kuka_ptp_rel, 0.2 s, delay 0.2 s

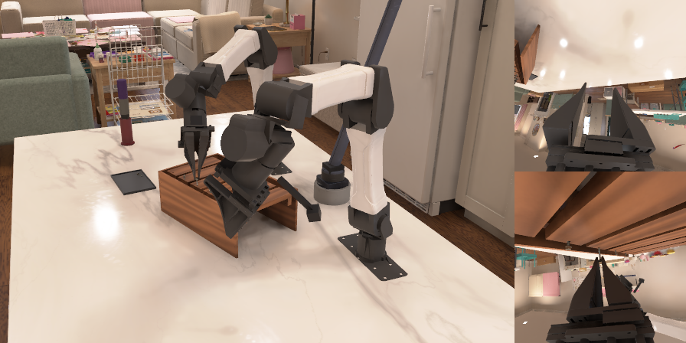R joints 36 11 99 28 62 -31, 386 15 898, 19 73 -65, -98 22 -4, 6. L joints -24 10 78 74 58 -60, 415 396 956, 46 -38 -80, 65 76 0, 45. Camera 699 1231 1443, -33 -86 -40, -93 36 0

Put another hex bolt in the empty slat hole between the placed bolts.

R: PTP_REL {A1 0.00, A2 0.13, A3 0.00, A4 -0.01, A5 -0.03, A6 0.00}
R: GRIP(1.5)
